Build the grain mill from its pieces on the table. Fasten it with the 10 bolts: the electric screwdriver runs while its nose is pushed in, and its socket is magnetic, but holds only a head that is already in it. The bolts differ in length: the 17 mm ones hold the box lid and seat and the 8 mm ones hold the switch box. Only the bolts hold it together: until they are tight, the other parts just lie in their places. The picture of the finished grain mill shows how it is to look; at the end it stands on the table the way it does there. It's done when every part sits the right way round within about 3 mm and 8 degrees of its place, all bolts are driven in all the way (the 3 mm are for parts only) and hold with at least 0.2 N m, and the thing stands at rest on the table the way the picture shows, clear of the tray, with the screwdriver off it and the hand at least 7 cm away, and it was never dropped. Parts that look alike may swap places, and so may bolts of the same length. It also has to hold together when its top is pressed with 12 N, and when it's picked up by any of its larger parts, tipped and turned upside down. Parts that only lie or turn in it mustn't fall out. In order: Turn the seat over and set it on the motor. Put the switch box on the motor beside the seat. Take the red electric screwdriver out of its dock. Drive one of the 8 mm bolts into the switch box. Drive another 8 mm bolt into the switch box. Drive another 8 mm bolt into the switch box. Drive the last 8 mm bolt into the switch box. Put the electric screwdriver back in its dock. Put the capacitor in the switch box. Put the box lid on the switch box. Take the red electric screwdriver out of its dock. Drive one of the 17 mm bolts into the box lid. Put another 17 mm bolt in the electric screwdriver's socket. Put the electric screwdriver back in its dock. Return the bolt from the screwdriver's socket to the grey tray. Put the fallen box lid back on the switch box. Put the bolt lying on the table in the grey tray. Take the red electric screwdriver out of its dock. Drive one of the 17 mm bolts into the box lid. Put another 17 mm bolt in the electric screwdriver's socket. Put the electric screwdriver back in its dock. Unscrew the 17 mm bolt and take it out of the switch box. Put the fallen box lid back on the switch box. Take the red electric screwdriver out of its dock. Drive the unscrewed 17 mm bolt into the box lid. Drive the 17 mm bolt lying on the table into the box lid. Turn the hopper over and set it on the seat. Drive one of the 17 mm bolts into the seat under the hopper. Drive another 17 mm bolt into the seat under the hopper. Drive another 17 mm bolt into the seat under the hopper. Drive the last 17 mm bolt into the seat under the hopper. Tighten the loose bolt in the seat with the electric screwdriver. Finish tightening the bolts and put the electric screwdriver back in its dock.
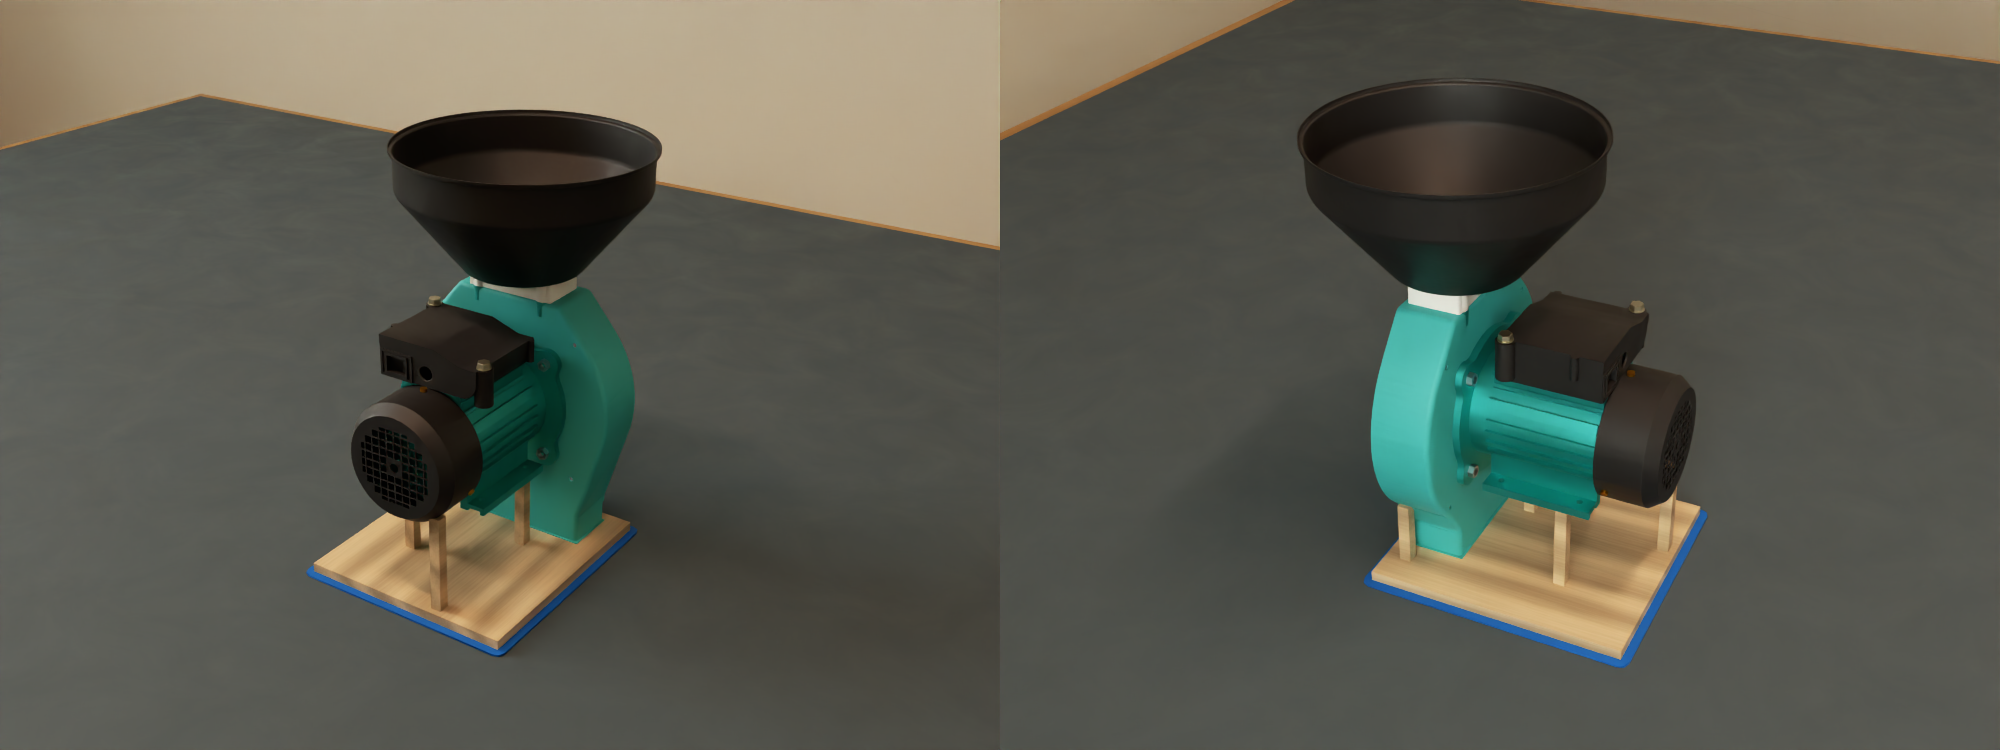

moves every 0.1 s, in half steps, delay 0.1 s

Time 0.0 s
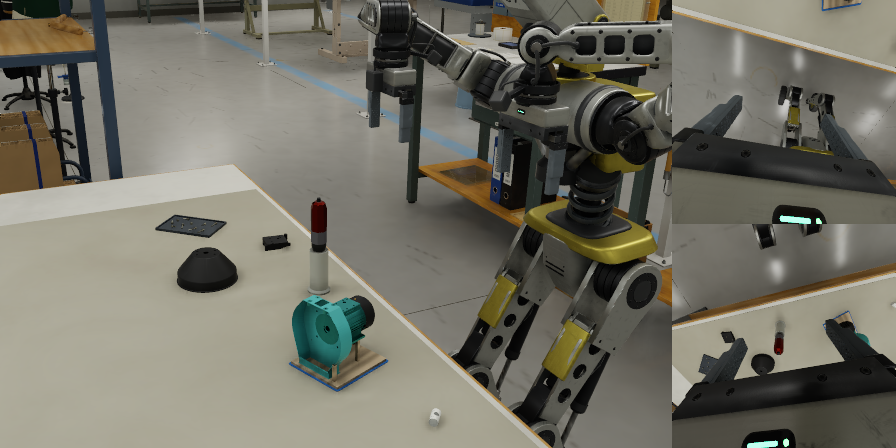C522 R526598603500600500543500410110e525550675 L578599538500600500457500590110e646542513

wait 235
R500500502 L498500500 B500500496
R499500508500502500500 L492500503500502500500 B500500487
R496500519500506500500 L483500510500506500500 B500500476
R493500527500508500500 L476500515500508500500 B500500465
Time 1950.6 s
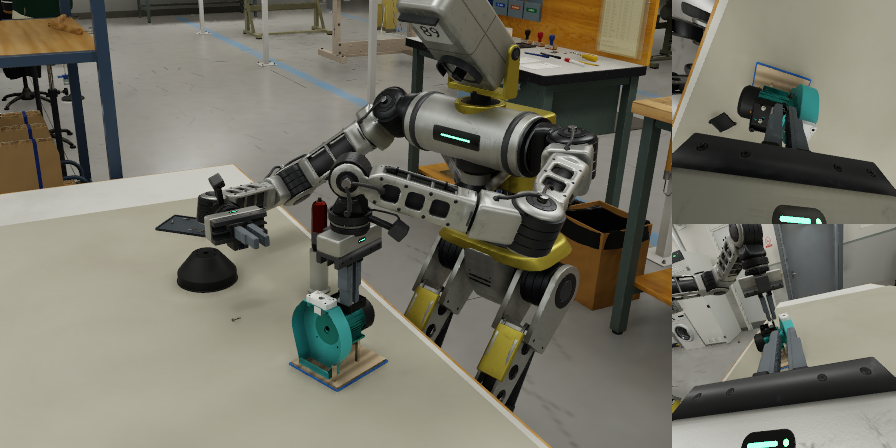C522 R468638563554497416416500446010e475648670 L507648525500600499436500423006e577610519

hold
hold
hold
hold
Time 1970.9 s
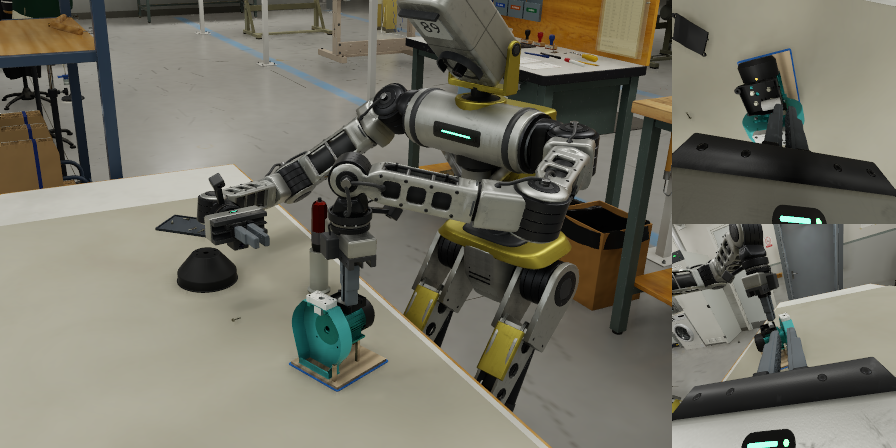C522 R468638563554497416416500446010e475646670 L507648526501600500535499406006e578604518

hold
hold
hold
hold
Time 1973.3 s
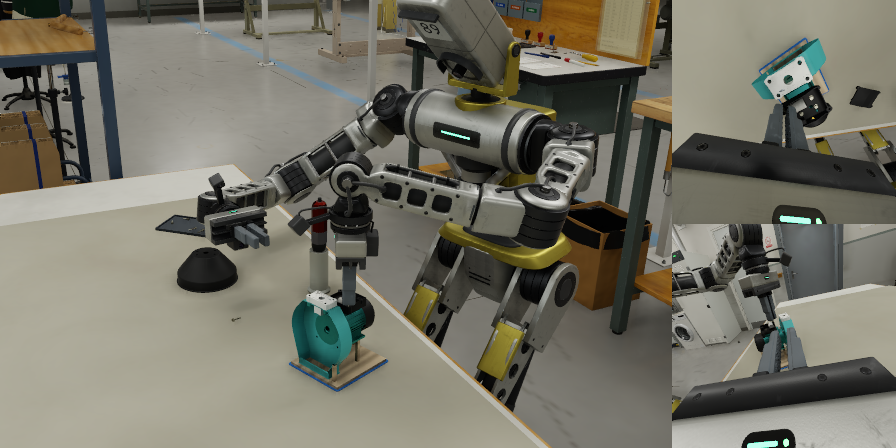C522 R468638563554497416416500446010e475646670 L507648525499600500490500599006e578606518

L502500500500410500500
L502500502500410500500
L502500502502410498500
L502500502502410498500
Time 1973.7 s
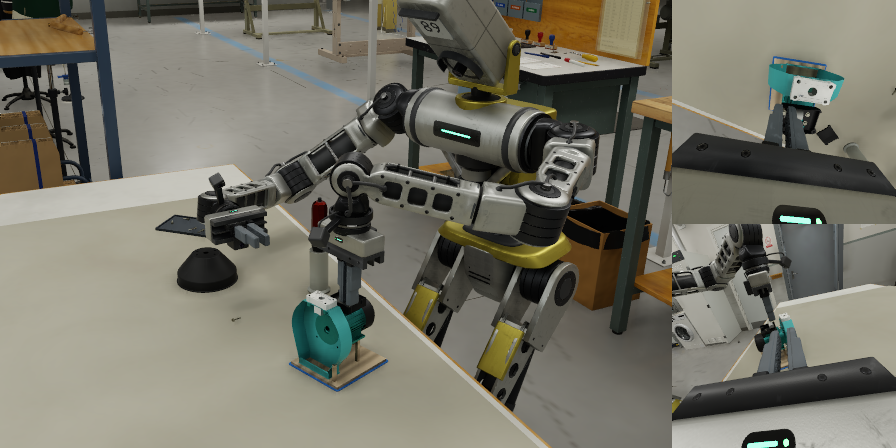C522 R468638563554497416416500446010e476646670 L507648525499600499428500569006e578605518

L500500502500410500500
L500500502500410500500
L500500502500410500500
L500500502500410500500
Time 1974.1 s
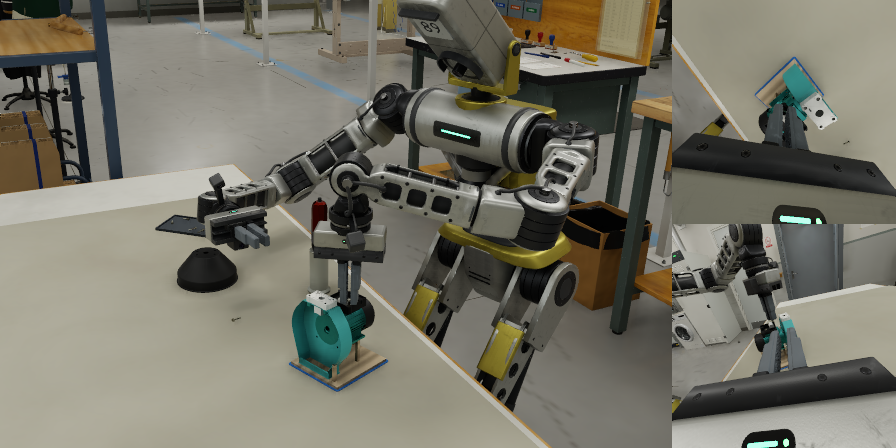C522 R468638563554497416416500446010e475646670 L507648525500600499400500498006e577608519

L500500502502410500500
L500500502502410500500
L500500502500414500500e500500500
L500500500500444500500
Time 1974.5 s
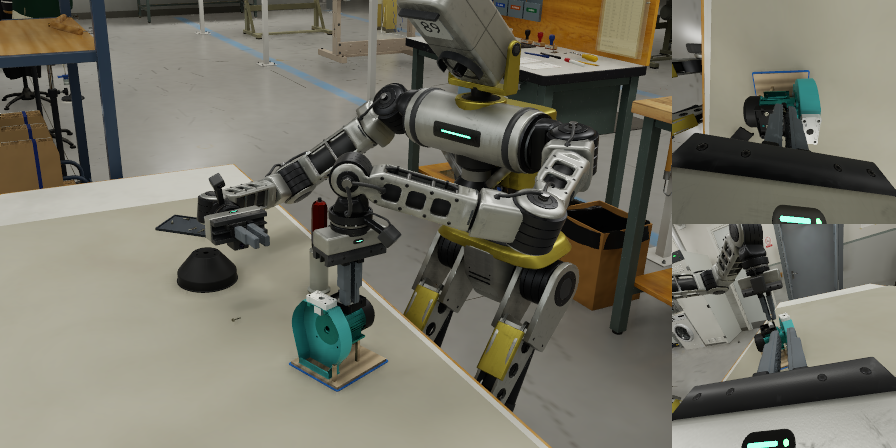C522 R468638563554497416416500446010e475646670 L507648525500600500419500441006e577609519

hold
L500498500
L500494500500500500500
hold
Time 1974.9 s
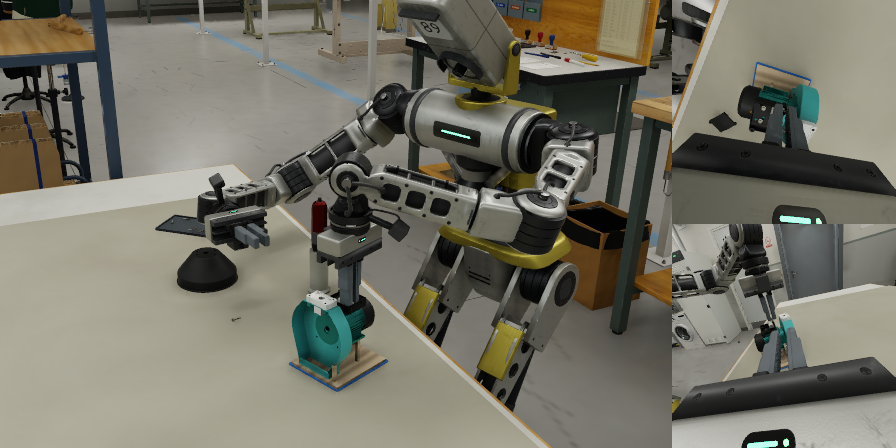C522 R468638563554497416416500446010e475646670 L507648525500600500436500423006e577609519

hold
hold
hold
hold
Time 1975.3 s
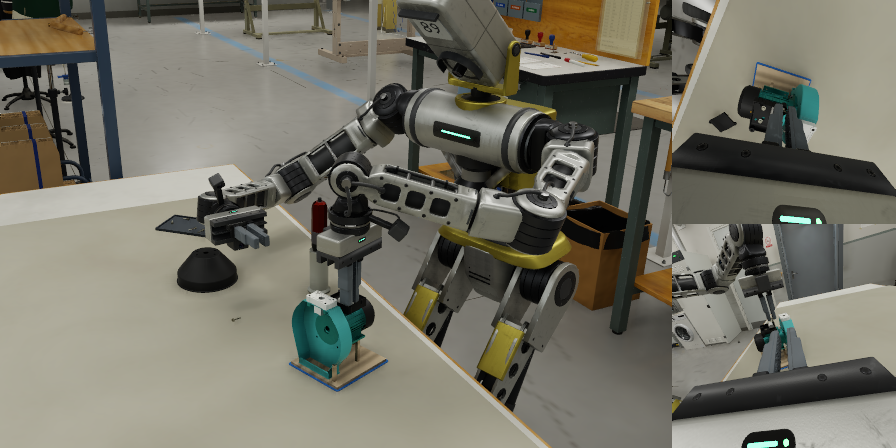C522 R468638563554497416416500446010e475646670 L507648525500600500436500423006e577609519

hold
hold
hold
hold
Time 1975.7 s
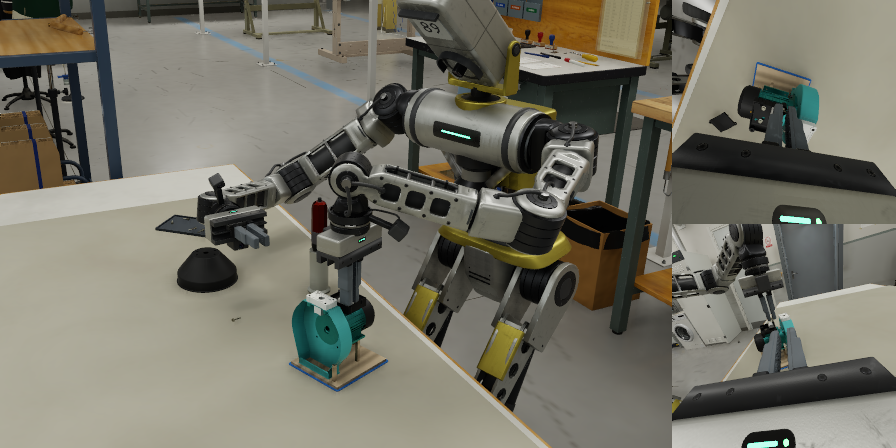C522 R468638563554497416416500446010e475646670 L507648525500600500436500423006e577609519

hold
hold
hold
hold
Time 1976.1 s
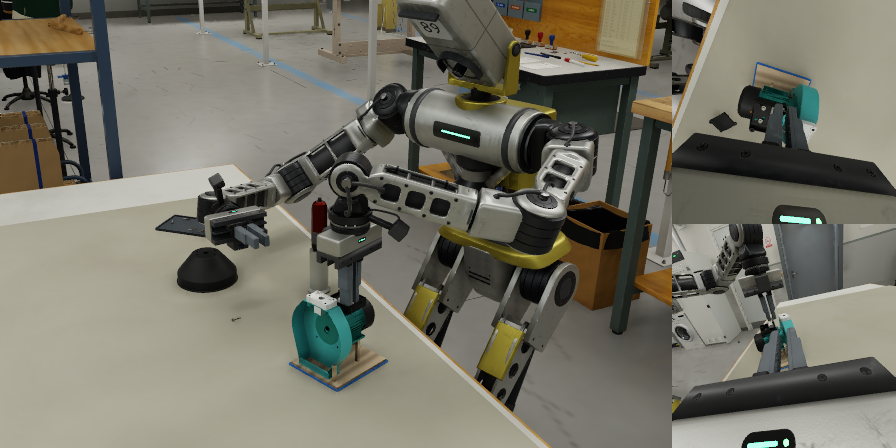C522 R468638563554497416416500446010e475646670 L507648525500600500436500423006e577609519

hold
hold
hold
hold
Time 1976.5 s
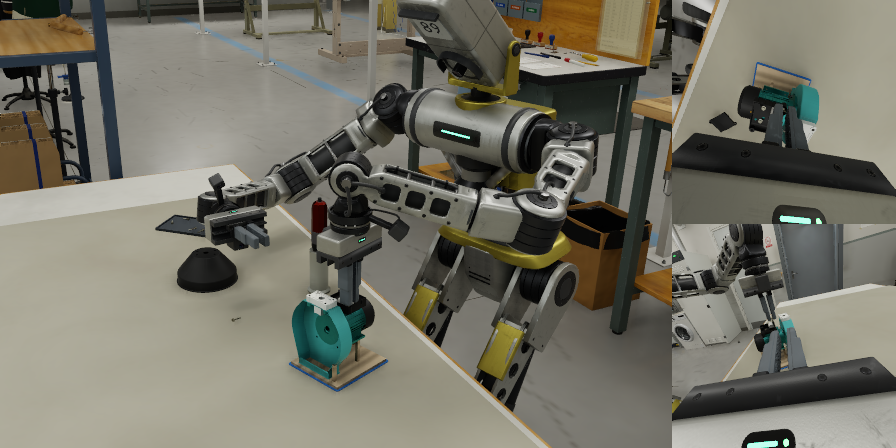C522 R468638563554497416416500446010e475646670 L507648525500600500436500423006e577609519

hold
hold
hold
hold
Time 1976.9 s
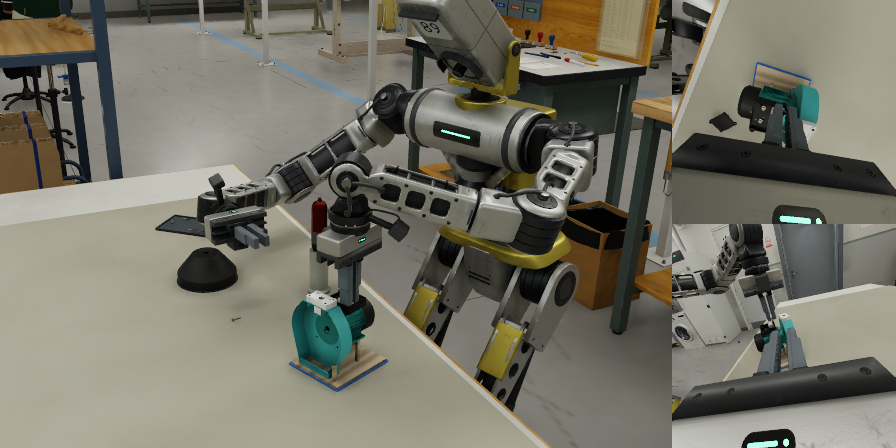C522 R468638563554497416416500446010e475646670 L507648525500600500436500423006e577609519

hold
hold
hold
hold
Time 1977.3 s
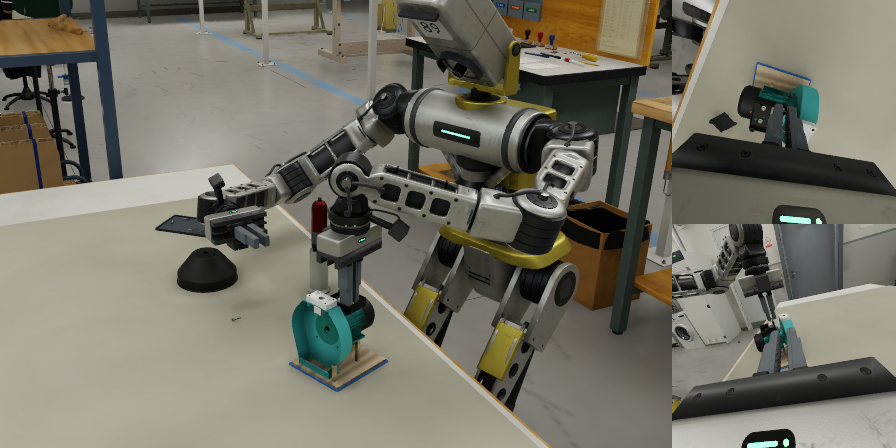C522 R468638563554497416416500446010e475646670 L507648525500600500436500423006e577609519

hold
hold
hold
hold
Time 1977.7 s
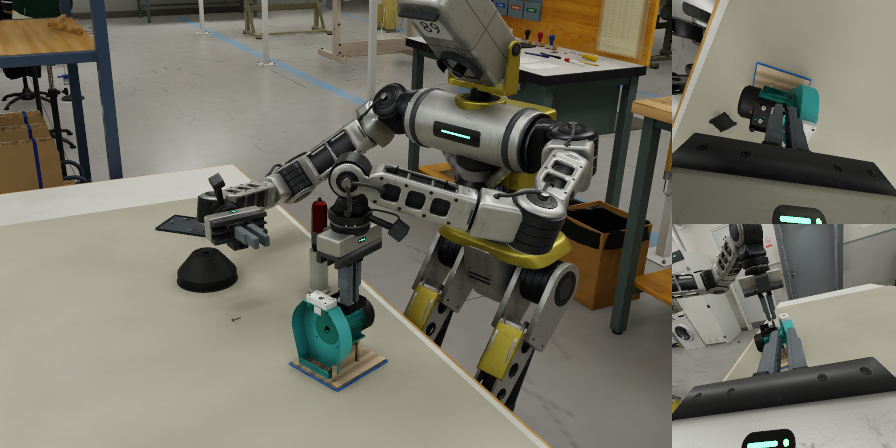C522 R468638563554497416416500446010e475646670 L507648525500600500436500423006e577609519

hold
hold
hold
hold
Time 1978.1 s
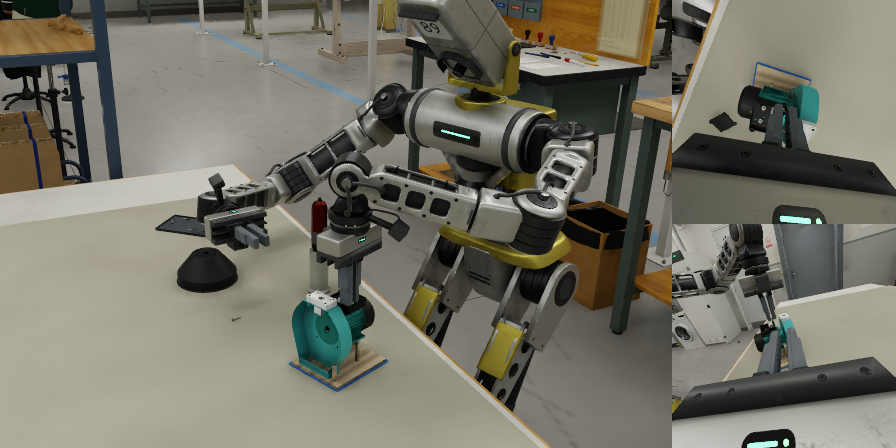C522 R468638563554497416416500446010e475646670 L507648525500600500436500423006e577609519

L500496500
L500500500
hold
L500500500500500500509
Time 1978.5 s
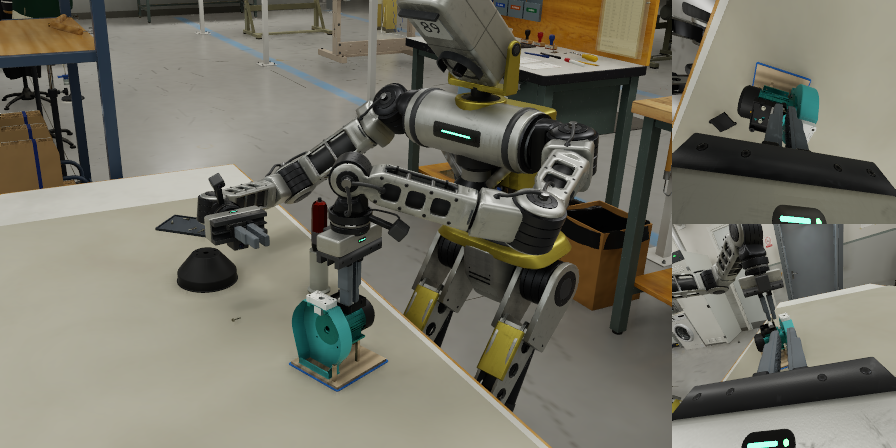C522 R468638563554497416416500446010e475646670 L507648525500600500436500423006e577609519

hold
hold
L500502502500530500500
L500502502500578500500
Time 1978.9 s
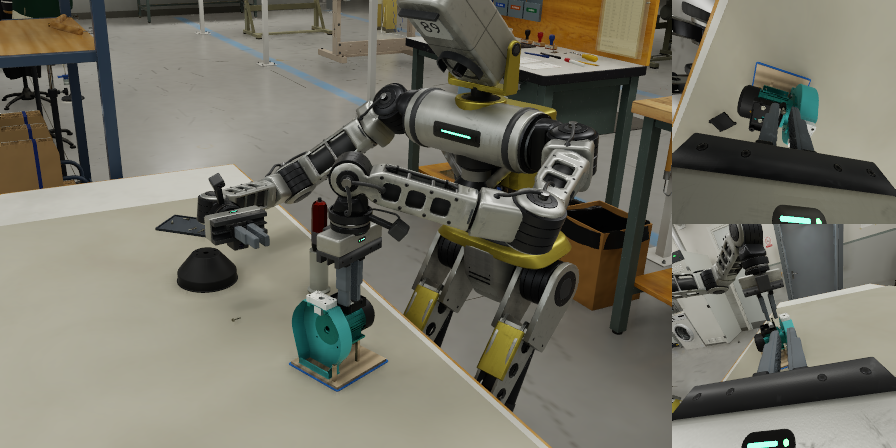C522 R468638563554497416416500446010e475646670 L507648525500600500434500425015e577609519

L500502500500604500500
L500500500500612500500
L500500500500614500500e502488498
L500500500500614500500
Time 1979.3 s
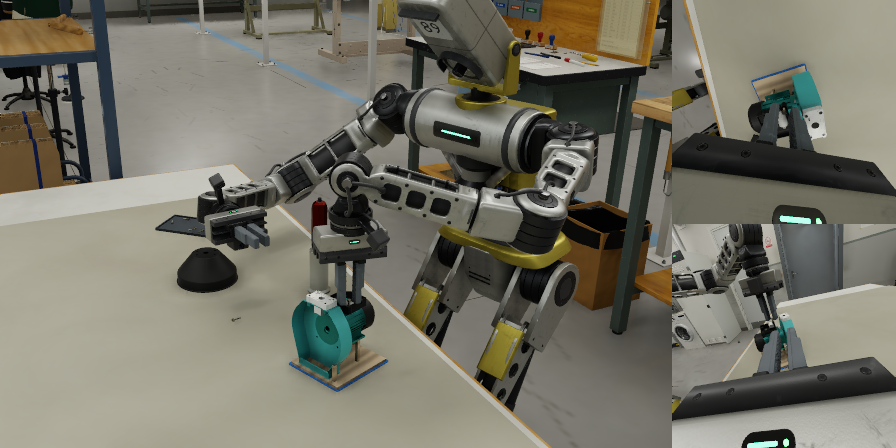C522 R468638563554497416416500446010e475646670 L507648526500600500400500494015e577607519

L500500500500614500500
L500500500500614500500
L500500500500612500500
L500500500500612500500e500490498
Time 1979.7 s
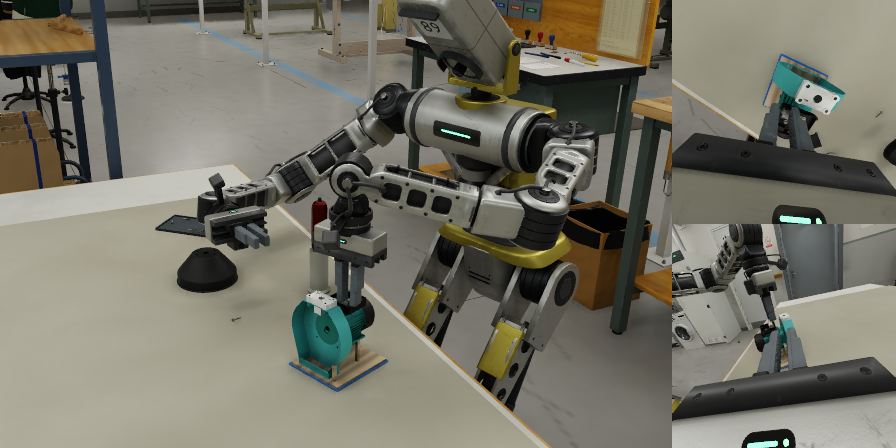C522 R468638563554497416416500446010e476646670 L507648526499600500432500573015e578607518

L500500500500614500500
L500498500500614500500
L500498500500614500500
L500500500500614500500e500492500
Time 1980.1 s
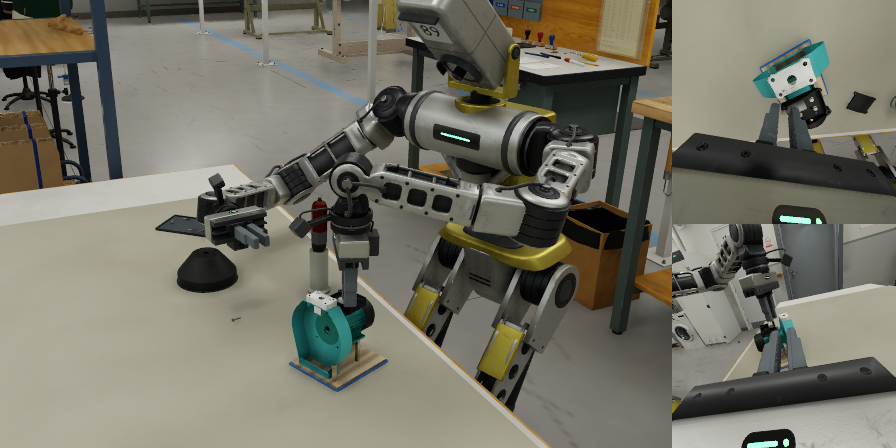C522 R468638563554497416416500446010e475647670 L507648525500600500501500600015e578606518

L500502500498612500500
L500500500498612500500
L500502500500614500500
L500500500500614500500
